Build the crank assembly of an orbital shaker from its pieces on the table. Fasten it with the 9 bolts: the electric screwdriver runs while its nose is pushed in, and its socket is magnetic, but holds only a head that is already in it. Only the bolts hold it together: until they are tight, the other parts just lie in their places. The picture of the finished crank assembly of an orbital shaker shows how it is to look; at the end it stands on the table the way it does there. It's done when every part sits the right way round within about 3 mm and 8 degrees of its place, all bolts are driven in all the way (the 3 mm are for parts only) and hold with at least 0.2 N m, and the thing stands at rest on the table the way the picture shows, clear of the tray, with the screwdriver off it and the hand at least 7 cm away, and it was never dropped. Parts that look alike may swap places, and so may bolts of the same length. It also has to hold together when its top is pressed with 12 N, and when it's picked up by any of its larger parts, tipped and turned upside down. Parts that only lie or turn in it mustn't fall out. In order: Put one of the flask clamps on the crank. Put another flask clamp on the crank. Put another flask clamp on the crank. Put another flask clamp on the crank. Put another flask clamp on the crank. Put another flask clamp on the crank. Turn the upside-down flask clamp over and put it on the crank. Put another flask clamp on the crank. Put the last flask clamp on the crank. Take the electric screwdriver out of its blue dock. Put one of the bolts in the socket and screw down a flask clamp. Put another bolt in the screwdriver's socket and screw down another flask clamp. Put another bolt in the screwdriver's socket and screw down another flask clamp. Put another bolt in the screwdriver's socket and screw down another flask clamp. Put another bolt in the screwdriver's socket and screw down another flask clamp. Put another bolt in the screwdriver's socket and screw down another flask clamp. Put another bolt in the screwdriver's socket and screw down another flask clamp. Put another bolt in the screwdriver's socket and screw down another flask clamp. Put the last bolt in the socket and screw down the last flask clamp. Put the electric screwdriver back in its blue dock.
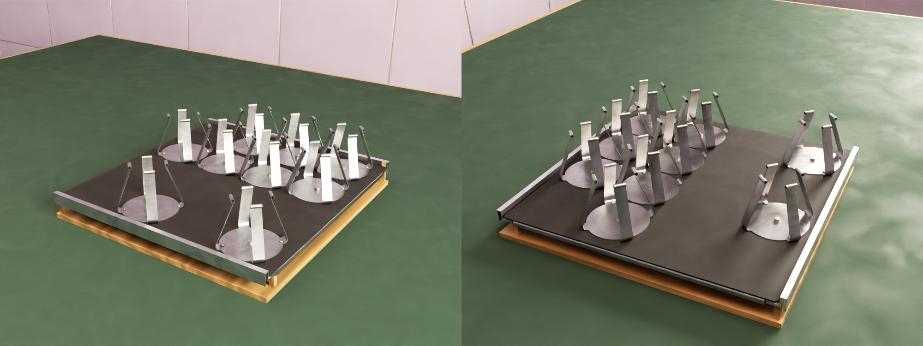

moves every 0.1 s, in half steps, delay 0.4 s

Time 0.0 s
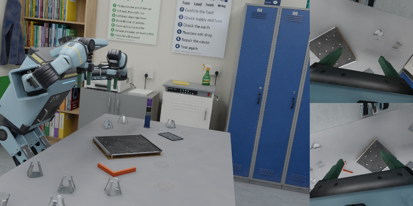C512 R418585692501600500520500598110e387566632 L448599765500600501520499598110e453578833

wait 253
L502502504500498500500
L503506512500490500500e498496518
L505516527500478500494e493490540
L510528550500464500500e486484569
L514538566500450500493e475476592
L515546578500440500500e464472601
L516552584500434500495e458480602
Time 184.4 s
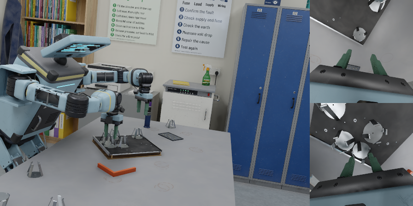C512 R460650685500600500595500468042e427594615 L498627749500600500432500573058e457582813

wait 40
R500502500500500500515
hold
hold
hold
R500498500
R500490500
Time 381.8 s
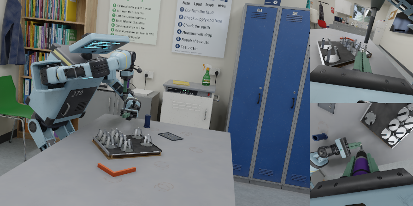C512 R470599767501600501477501403033e436558698 L470639767476499403403500524002e463628894

L500500500500500500509
hold
hold
hold
hold
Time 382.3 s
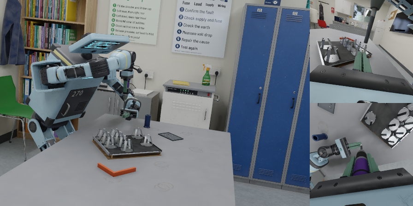C512 R470599767501600501477501403033e436558698 L470639767476499403403500524002e463628894

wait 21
R500500502
R500506504
R500514504
R500518504
R500516504
R502510502
R502506502
R502504500
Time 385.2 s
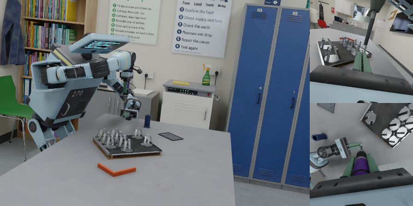C512 R470601768501600501477501403033e437559699 L470639767476499403403500524002e463628894

R500504500
R500506500
R500506500 L500498500500500500509
R500506500
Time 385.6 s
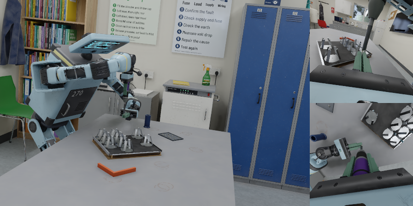C512 R470604768501600501477501403033e437561699 L470639767476499403403500524002e463628894

hold
hold
L500498500498500500500
hold
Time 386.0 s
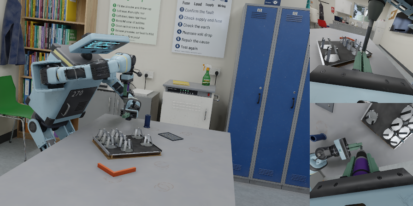C512 R470605768501600501477501403033e437561699 L470639767476500403403500524003e463627894

hold
hold
hold
hold
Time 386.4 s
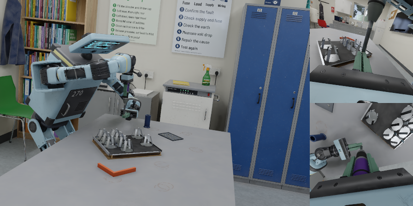C512 R470605768501600501477501403033e437561699 L470639767476500403403500524003e463627894

L500498500500500500490
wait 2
R502500498
R504498496500496500500
R505498495500494500500
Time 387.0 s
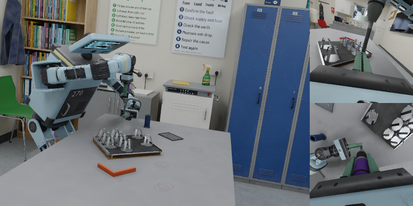C512 R470605768501600501477501403033e437562699 L470639767476500403403500524002e463627894

R501500494500492500500
R498500498500490500500
R496498500498490500500
R496498502498492500500
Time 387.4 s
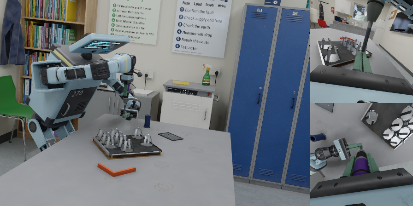C512 R470605768501600501478501403033e437562699 L470639767476500403403500524002e463627894

R498500504500492500500
R500500504500490500500
R502500504500490500500
R504498502500492502500
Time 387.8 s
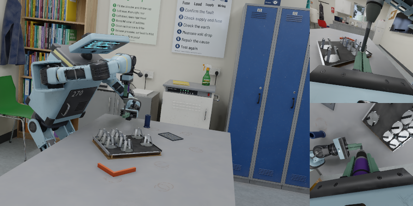C512 R470605767501600501484501401033e437562698 L470639767476500403403500524002e463627894

R504498498500492502500
R502498498500490500500
R498500496500490498500
R498500498500492498500
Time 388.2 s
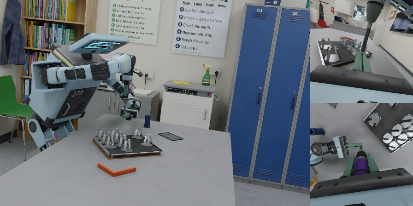C512 R470605768501600500491500400033e437562699 L470639767476500403403500524002e463627894

R498500500500492500500
R498500502498490500500
R500500502498490500500
R500500502500490500500
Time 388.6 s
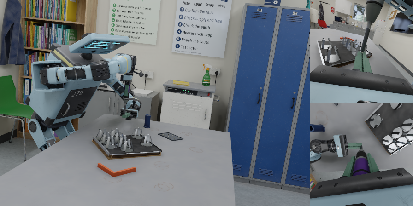C512 R471605768501600501498501400033e437563699 L470639767476500403403500524002e463627894

R502500500500492500500
R500498498500492500500
R500498498500490500500
R500498498500490500500
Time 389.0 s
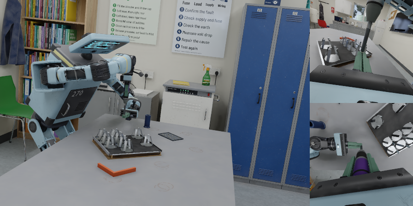C512 R470605768501600501505501400033e438563699 L470639767476500403403500524002e463627894

R498500500498488500500
R498500500498472500500
R500500500498454500500
R500500500500440500500
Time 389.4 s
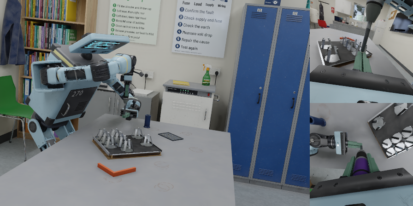C512 R471605768501600501512501401033e438563698 L470639767476500403403500524002e463627894

R500500500500432500500e500500502 L500498500
R500500500498430500500e496484500 Le502498500
R498500500498430500500
R498498500498430498500
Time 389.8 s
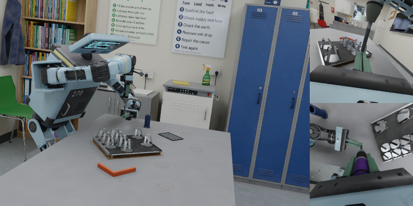C512 R470605768501600501532501405033e438564699 L470639767476500403403500524002e463627894

R498508500500430500500 L498504500
R500500500498440500500
R500500500498454500500
R500500500498472500500
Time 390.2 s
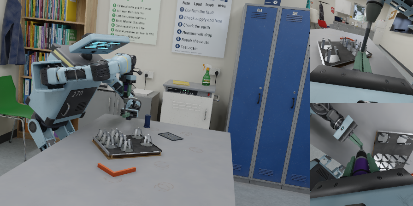C512 R470604768501600501575500434033e438563699 L470638767476500403403500524002e463627894

hold
hold
hold
hold
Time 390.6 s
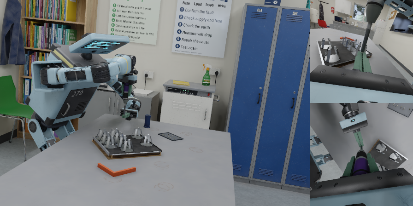C512 R470605768500600501595500468033e438565699 L470639767476500403403500524002e463627894

hold
L500500500500500500514
L500500500500500500507
hold
R500494502
R500490500
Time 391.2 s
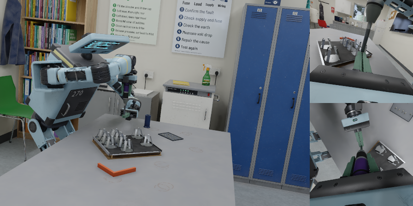C512 R470605768500600501597500476033e438566699 L470639767476500403403500524002e463627894

R498484500e496480500
R498480500e492472499
R500482502e492470501
R500488502
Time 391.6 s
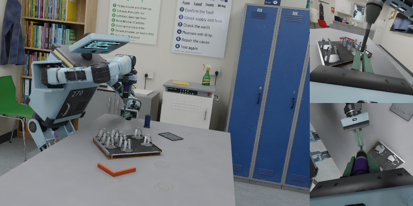C512 R470605768500600500597500476033e438565699 L470639767476500403403500524007e463627894

Re496482502
hold
hold
hold
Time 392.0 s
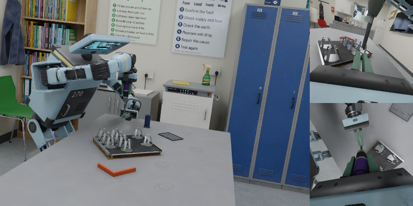C512 R470603768500600500597500476033e437561699 L470640767476500403403499524007e464628894

hold
hold
hold
hold
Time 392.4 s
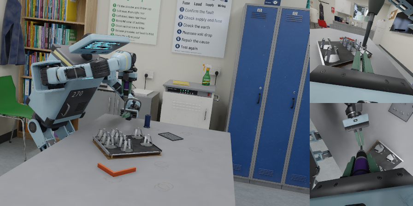C512 R470601768500600500597500476033e437559700 L470639767476500403403500524007e464627894

hold
hold
hold
hold
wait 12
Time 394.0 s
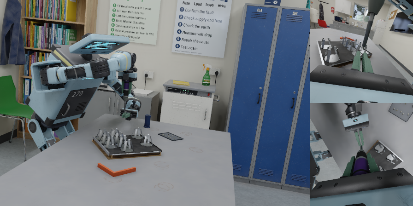C512 R470601768501600500597500476033e437559700 L470639767476500403403500524007e464627894

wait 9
L500500502
R507500493500506500500 L501500508
R514502484500512500500 L504500515
R526506471500524500500 L513502524504500498500
R535508460500536500500 L525506529511500495500
R546512447500548500500 L546512523519502490500
R554514436500556500500 L563520513530502485500
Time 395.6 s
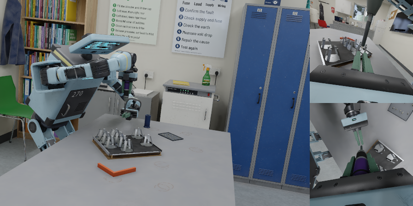C512 R471602767501600500596500474033e437559699 L470639768476500403403500524007e463627894

R560516431500558498500 L584524504540502483500e556446482
R562518431500558498500 L597526497547502479500e554466466
R555516440500552500500 L603528494549504479500
R546514451500544500500 L603530496551504480500
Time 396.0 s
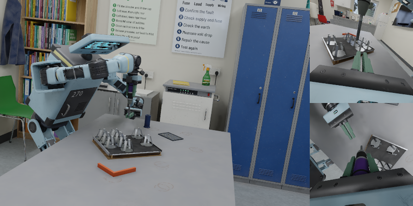C512 R478604759500600500587500451033e436561696 L476641773476508403403502524007e466620898

R532508467498532498500 L601524500551504478500
R520502480498520498500 L596522505551504478500
R509498491500510500500 L598522507551506480500
R502498496 L600522506550508482500
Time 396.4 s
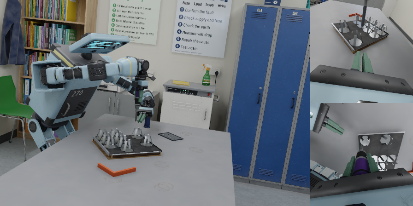C512 R492608743500600501556501417033e435562692 L498647772478547414405508529007e478613891

L600524502550508482500
L599524499550508482500
L597522499550510484500
L597518499548510485500
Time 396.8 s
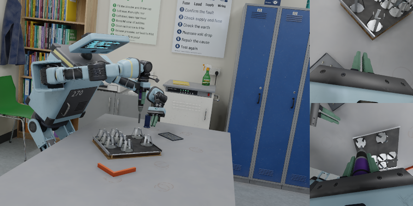C512 R496609740501600500545500410033e435563692 L517652773484574435407510535007e489609877

L589518500544510485500
L574520501540510487500
L552526502531508492500
L530530501519504494500
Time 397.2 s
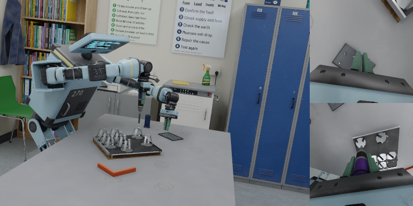C512 R496609739501600500544500410033e435563692 L539657774491594468411507544007e499604854

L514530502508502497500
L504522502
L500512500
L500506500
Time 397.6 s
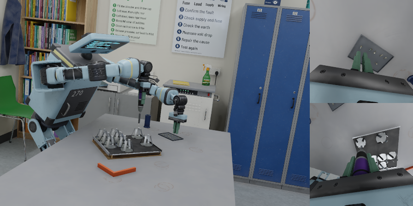C512 R496609739501600500545500410033e435563692 L556661774498600498414499551007e501599829

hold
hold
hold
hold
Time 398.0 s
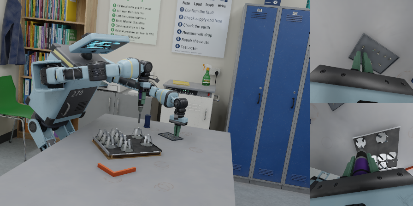C512 R496609740501600500545500410033e435563692 L558665775499600500414499551007e500600825

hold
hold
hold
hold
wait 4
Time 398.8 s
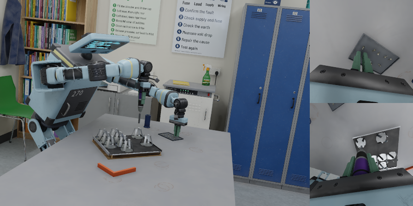C512 R496609739501600500545500410033e435563692 L557665775499600500414499551007e500600825

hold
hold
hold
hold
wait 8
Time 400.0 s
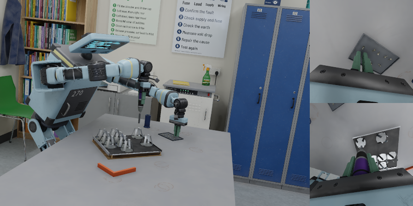C512 R496609739501600500545500410033e435563692 L557665775499600500414499551007e500600825

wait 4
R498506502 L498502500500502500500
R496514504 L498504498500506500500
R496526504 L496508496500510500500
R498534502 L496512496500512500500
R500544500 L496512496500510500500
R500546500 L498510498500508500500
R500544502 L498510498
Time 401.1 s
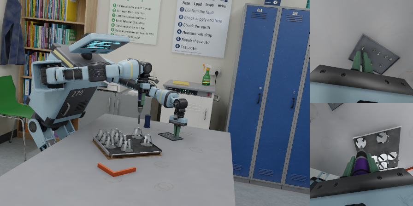C512 R495611740501600500545500410033e435564692 L557666774499600500416499554007e500600825

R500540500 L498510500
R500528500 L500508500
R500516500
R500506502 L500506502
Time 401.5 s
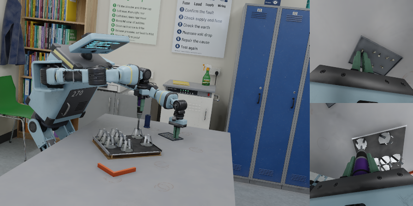C512 R495621740501600500545500410033e435569691 L557668774499600500420499560007e500601824

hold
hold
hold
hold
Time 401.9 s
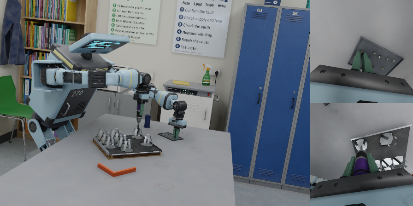C512 R495627740501600500545500410033e436572691 L556669773499600500420499560007e500602823

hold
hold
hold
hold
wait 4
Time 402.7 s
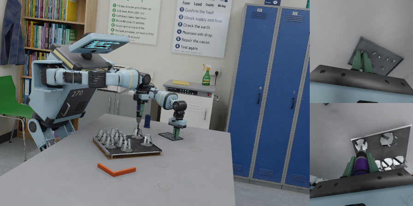C512 R495627740501600500545500410033e436573691 L556669773499600500420500560007e500602824

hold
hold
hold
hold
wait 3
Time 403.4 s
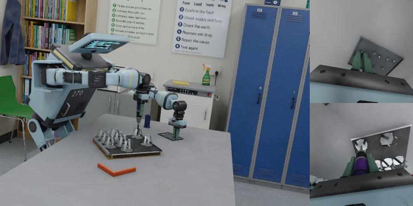C512 R495627740501600500545500410033e436573691 L556669773499600500420500560007e500602824

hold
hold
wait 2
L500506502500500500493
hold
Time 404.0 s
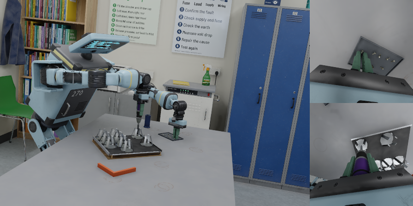C512 R495627740501600500545500410033e436573691 L556669773499600500420500560007e500602824

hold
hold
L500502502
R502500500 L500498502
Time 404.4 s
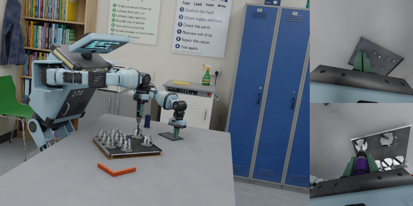C512 R495627740501600500545500410033e436573691 L557669773500600500420500560002e500602824

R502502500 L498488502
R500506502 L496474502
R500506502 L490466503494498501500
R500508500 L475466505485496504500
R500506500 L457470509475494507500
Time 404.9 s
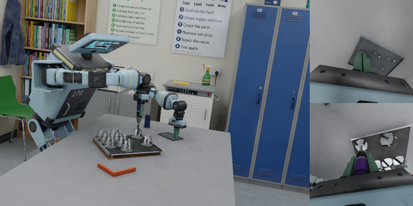C512 R495627740501600500545500410033e436573691 L556669774499600500420500560002e500602824

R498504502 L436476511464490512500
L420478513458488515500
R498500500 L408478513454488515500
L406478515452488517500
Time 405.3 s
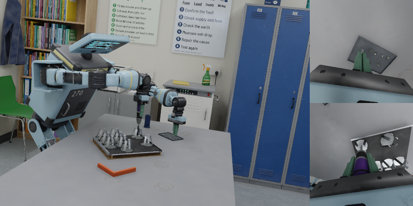C512 R495629740501600500545500410033e436574691 L555663774499600497419501559002e501600832

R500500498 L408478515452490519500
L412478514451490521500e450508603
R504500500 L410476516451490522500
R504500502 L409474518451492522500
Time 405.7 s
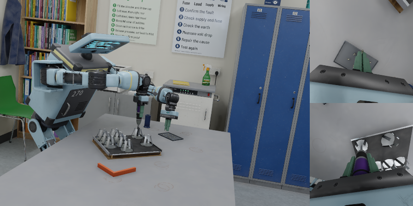C512 R495630740501600500545500410033e436574690 L538658777492594467414511550002e498605858

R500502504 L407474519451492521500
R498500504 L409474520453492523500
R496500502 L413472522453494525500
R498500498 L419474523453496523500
